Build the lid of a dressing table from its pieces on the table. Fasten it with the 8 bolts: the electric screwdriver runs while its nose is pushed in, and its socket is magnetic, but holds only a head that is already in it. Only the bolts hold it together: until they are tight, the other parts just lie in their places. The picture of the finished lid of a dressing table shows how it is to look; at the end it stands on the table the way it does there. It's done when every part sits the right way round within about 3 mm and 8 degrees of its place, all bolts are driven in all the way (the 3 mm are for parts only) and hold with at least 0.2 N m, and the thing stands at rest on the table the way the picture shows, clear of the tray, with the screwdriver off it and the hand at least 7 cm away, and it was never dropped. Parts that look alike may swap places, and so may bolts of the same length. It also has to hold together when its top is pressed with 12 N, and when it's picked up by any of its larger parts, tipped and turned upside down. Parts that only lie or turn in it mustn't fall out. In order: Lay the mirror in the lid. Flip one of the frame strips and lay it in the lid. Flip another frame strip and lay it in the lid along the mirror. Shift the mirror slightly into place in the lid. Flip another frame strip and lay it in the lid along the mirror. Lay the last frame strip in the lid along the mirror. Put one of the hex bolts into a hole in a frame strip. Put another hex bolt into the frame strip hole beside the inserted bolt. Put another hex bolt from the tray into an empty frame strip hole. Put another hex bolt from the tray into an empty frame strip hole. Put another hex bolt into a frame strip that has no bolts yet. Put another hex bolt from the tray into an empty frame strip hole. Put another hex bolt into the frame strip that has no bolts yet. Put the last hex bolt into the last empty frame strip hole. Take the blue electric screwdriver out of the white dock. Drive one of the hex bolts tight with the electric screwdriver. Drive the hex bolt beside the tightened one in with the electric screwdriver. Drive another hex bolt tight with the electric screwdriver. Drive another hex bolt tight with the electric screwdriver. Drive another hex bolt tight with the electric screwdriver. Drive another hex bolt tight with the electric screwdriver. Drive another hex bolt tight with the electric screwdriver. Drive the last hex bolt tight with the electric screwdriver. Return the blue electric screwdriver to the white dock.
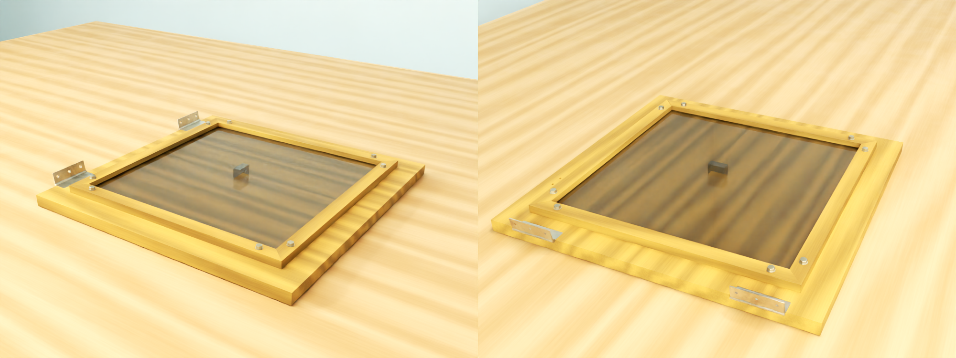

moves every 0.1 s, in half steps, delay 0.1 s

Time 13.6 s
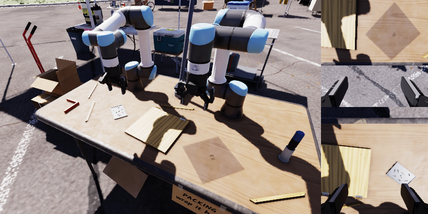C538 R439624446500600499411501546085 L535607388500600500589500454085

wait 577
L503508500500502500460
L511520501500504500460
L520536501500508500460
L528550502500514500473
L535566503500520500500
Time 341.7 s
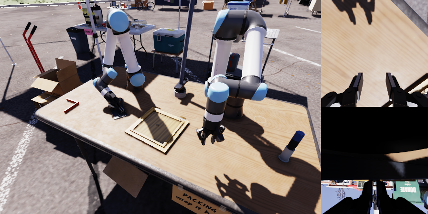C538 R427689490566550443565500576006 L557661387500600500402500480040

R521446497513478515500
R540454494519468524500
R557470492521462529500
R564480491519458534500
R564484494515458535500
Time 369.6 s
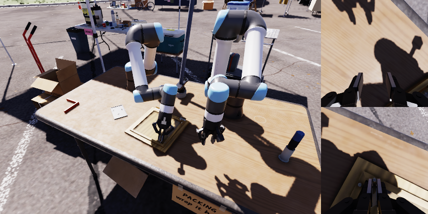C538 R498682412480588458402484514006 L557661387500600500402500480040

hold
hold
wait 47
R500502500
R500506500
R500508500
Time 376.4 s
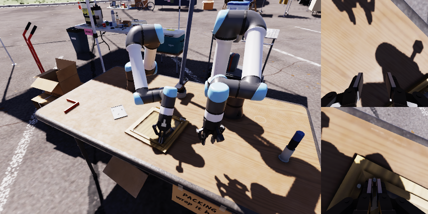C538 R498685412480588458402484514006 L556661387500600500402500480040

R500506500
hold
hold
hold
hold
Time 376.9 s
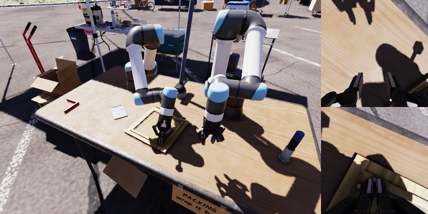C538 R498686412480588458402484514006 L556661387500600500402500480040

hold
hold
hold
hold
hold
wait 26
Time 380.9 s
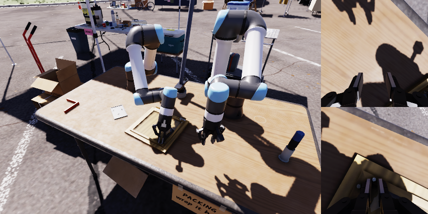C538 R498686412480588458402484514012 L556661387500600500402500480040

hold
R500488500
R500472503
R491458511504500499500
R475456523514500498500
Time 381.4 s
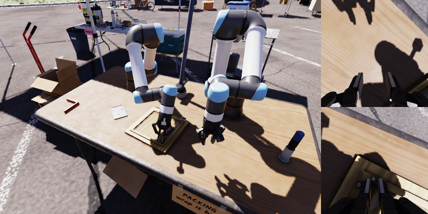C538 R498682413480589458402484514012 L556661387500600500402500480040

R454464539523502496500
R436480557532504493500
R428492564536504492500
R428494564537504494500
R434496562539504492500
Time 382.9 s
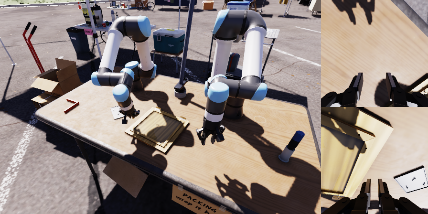C538 R451675455502588547401495515012 L556661387500600500402500480040

R439502552537506491500
R433502554537506491500
R430502557537508491500
R427504563536508489500
R426508564536506489500
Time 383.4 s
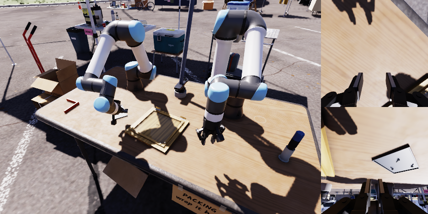C538 R433675470514568572402498520012 L556661387500600500402500480040

R436520555530506492500
R458536537522504494500
R479540519513500496500
R491538508507500499500
R497526503503500500500
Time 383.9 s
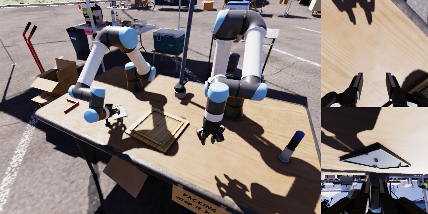C538 R421683481521551584403500524012 L556661387500600500402500480040

R499520501
R499512499
R500508500
hold
hold
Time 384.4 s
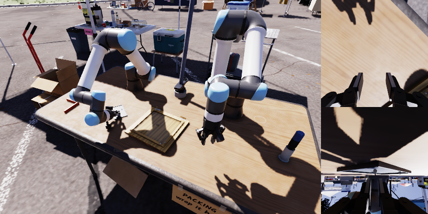C538 R421687481521550584403500524012 L556661387500600500402500480040

hold
hold
hold
hold
hold
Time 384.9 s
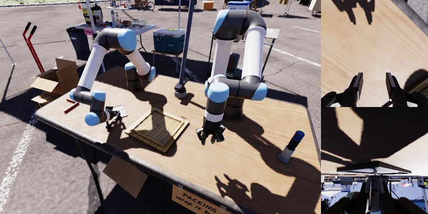C538 R421687481521550584403500524012 L557661387500600500402500480040

hold
hold
hold
hold
hold
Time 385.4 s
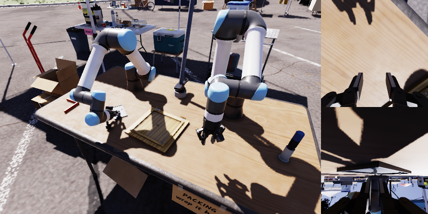C538 R421687481521550584403500524012 L557661387500600500402500480040

hold
R500504500500502500500
R500508503500506500500
R498512504
R498512504
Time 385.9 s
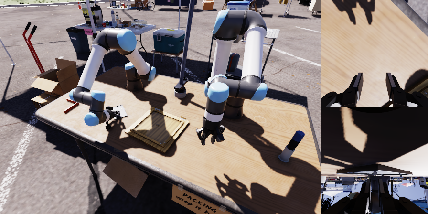C538 R421688482523550584404500526012 L556661387500600500402500480040

R501510501
R501506501
R500506500
R500506500
R500504500
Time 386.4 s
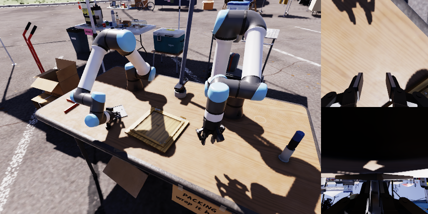C538 R421690482523550584404500527012 L556661387500600500402500480040

R500504500
R500504500500500500494
hold
hold
R500500500
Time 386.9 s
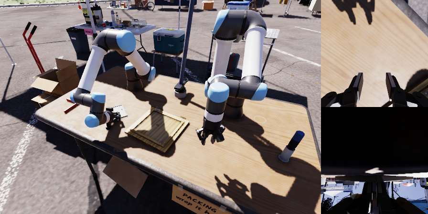C538 R421690482523550584404500527006 L556661387500600500402500480040

hold
hold
R500504500
hold
hold
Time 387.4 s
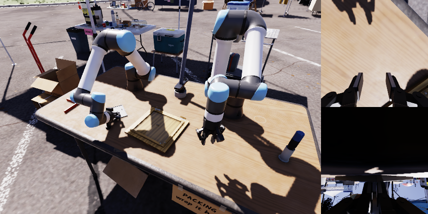C538 R421690482523550584404500527006 L556661387500600500402500480040

hold
hold
hold
hold
hold
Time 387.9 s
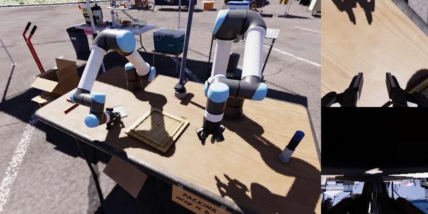C538 R421690482523549584404500527006 L556661387500600500402500480040

hold
hold
hold
hold
hold
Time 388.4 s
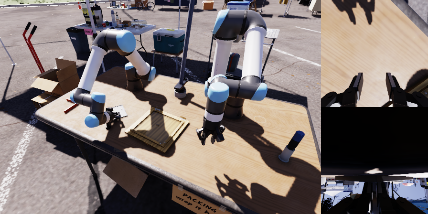C538 R421690482523549584404500527006 L556661387500600500402500480040

hold
hold
R500492500
R500476500
R506458495491504502500
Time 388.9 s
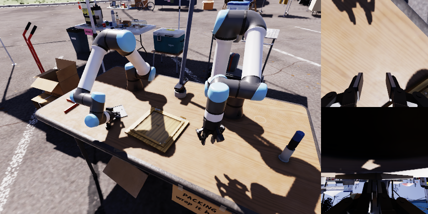C538 R421689482523550584404500527006 L556661387500600500402500480040

R512444484481508506500
R525448465467514511500
R540464448457518515500
R544478444452520519500
R544486447452522521500
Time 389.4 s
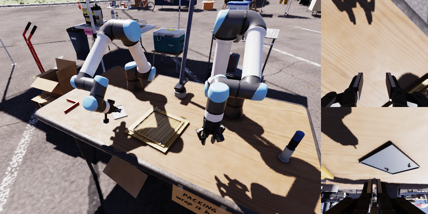C538 R427677473526572564407500537006 L557661387500600500402500480040

R545488449452522524500
R545490449450522526500
R544492450452520527500
R544492453453520529500
R545492451454522530500
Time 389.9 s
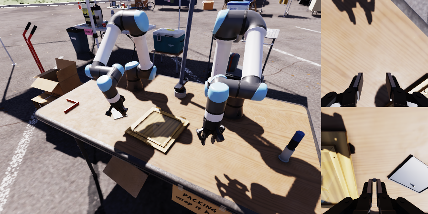C538 R439674459513597522417499555006 L556661387500600500402500480040

R548494449456522532500
R550498445458520535500
R554500438458520537500
R548512446464518532500
R536526460476514524500
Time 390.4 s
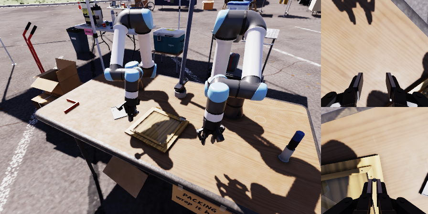C538 R453673444483597485429499571006 L556661387500600500402500480040

R523534474485510516500
R512534489490504509500 L500500500
R503530497
R500522500
R499514501
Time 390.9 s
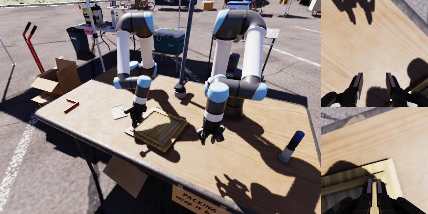C538 R457681439472593476434499575006 L556661387500600500402500480040

R500508500
hold
R500502500
hold
hold
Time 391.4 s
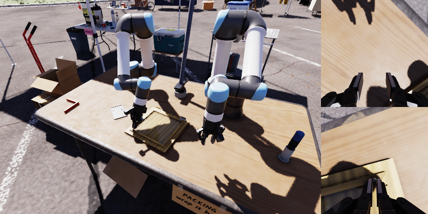C538 R457682439472593476434500575006 L556661387500600500402500480040

hold
hold
hold
hold
hold
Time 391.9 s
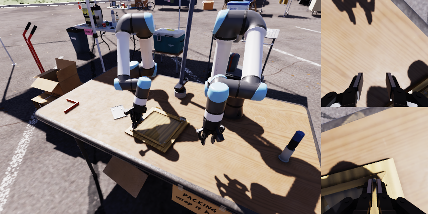C538 R457682439472593476434500575006 L556661387500600500402500480040

hold
hold
hold
hold
hold
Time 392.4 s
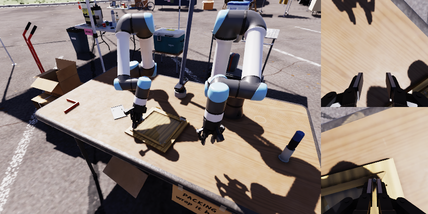C538 R457682439472593476434500575006 L556661387500600500402500480040

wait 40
R500504500
R503506500
R503508500
R500506500
R500506500
R500506500
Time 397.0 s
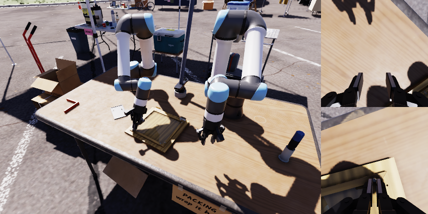C538 R458684439472593476434500575006 L556661387500600500402500480040

hold
R500504500
hold
hold
hold
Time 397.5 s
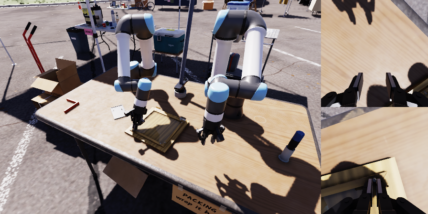C538 R458685439472593476434500575006 L556661387500600500402500480040

R501500501
R499502501
hold
R499502499
R500500497
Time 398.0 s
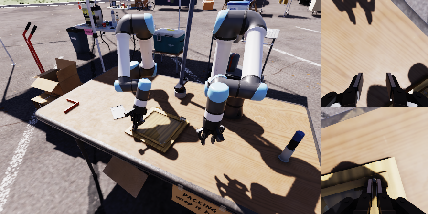C538 R457685439472593476434500575006 L556661387500600500402500480040

R501502499
R500504500
R501506501
R500504500
R500502500
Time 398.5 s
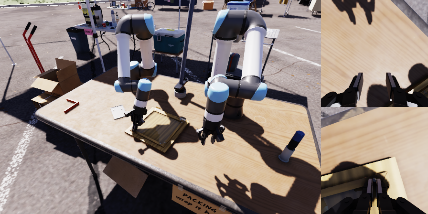C538 R458686439472593476434500575006 L556661387500600500402500480040

hold
hold
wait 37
R500500500500500500506
hold
hold
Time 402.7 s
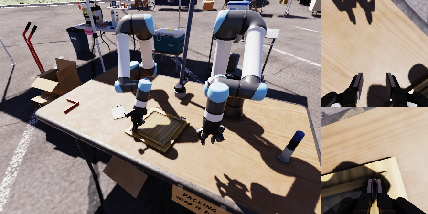C538 R458686439472593476434500575008 L556661387500600500402500480040

hold
R500498500
R500486500
R499470501500502500500
R492458515503514497500
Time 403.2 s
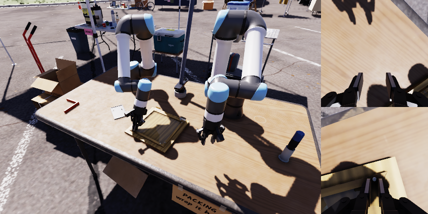C538 R458685439472593476434500575013 L556661387500600500402500480040

R486456532505528493500
R476468548506540489500
R470486559508548488500
R470496562508552485500
R468500561508554485500
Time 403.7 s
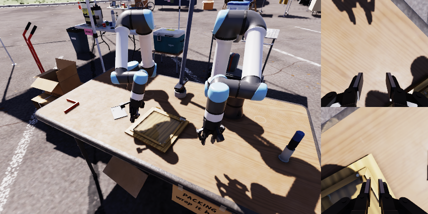C538 R453676449474596487458501591013 L556661387500600500402500480040

R469500555505554485500
R470500554502554485500
R472500552502552485500
R472500552499552484500
R472500552498554486500
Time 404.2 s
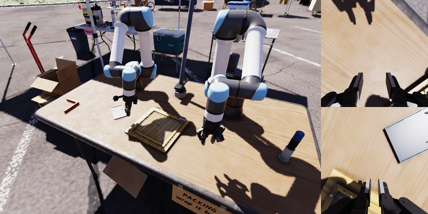C538 R444676465486599501507500600013 L556661387500600500402500480040

R470500551497554484500
R469500552495552486500
R469500555494552487500
R467500556492552488500
R464500559492552488500
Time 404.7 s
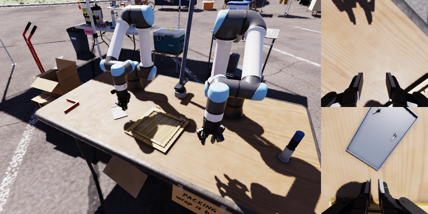C538 R436676479501600499555500583013 L556661387500600500402500480040

R462502566491552490500
R462508566491548492500
R472522552490540495500
R483534534493530495500
R489538518496518498500
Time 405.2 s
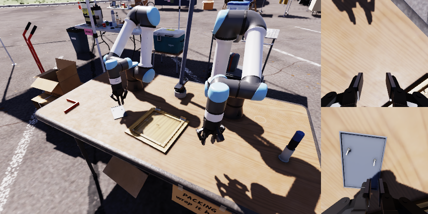C538 R426678496508599486587500549013 L556661387500600500402500480040

R495534507
R499524501
R500516500501500501500
R500510500
R500506500
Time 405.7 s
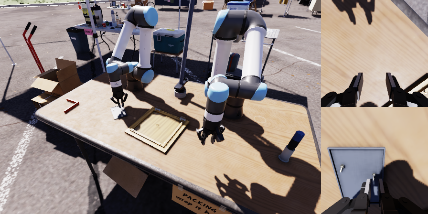C538 R425686498508598484591500542013 L556661387500600500402500480040

hold
hold
hold
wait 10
R499504499500502500500
R499508499500506500500
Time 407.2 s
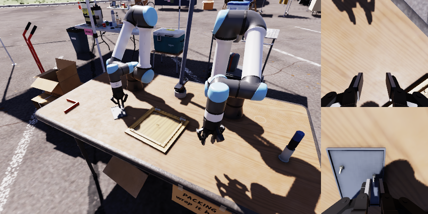C538 R425687498507598484591500542013 L556661387500600500402500480040

R500510500500506500500
R501510501
R500510500
R500510500
R500508500
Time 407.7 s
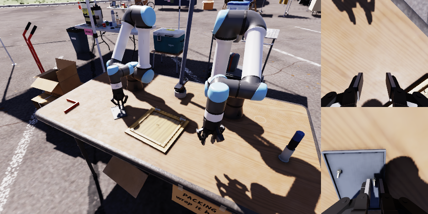C538 R425690498507598484592500539013 L556661387500600500402500480040

hold
R503504500
R503506500
hold
hold
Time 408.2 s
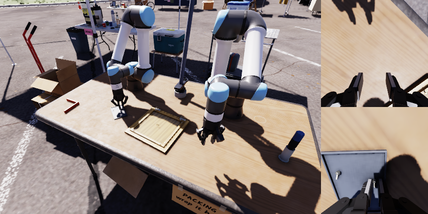C538 R425691498507598484592500539012 L556661387500600500402500480040

R501504501500500500494
hold
hold
hold
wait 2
R500504500
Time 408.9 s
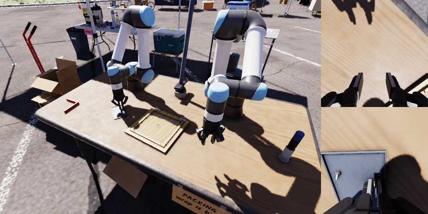C538 R425691498506598484592500539007 L556661387500600500402500480040

hold
R500504500500500500497
hold
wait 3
R500502500
R500496500
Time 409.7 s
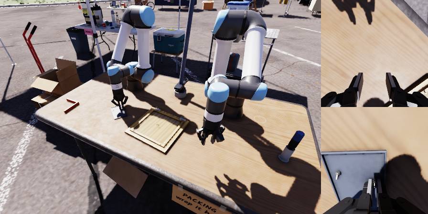C538 R425691498507598484592500539006 L556661387500600500402500480040

R500490500
R500488500500490500500
R500490497500478500500
R499490496500470500500
R497492497501466499500
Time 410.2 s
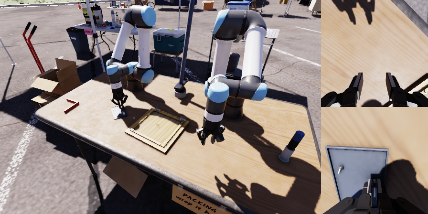C538 R425688498508598485587500549006 L556661387500600500402500480040

R496496496501466499500
R496500496499466499500
R496504496499464499500
R497506497500466500500
R499508499500474500500
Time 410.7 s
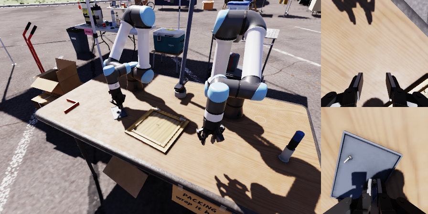C538 R424688496513598488566500575006 L556661387500600500402500480040

R499510499500484500500
R499510499500492500500
R500508500
R500506500
hold
